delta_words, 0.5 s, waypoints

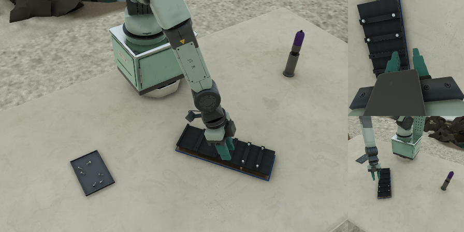R 156 815 636, 34 93 -14, -37 0 -93, 30. Camera 898, -1 72 69, 100 1 0

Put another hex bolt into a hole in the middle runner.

R left 197 up 21 near 12 tipaway 3 ccw 10 tipleft 10
